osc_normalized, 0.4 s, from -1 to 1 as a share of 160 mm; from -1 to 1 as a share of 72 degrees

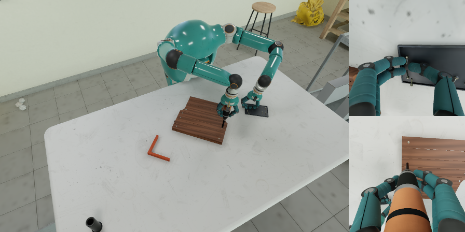R 590 -105 167, 0 1 -100, -65 -76 -1, 25, tips 0 -22 145, 12 22 146, -12 19 146. L 507 157 4, -7 -18 -98, 67 72 -18, 4, tips 0 11 129, 12 -10 131, -12 -9 131. Base. Camera 1151 -687 1065, -58 27 -77, 44 90 -1

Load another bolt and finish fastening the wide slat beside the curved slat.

[0.003, -0.002, -0.015, 0.000, 0.000, 0.000, 0.84, 0.000, 0.000, 0.000, 0.000, 0.000, 0.000, 0.000, 0.000, 0.000, 0.000, 0.000, 0.000, 0.000, 0.000, 0.000, 1.00, 0.000, -0.008, -0.003, 0.000, 0.021, -0.002, 0.000, 0.011, 0.001, 0.000, 0.000, 0.000]
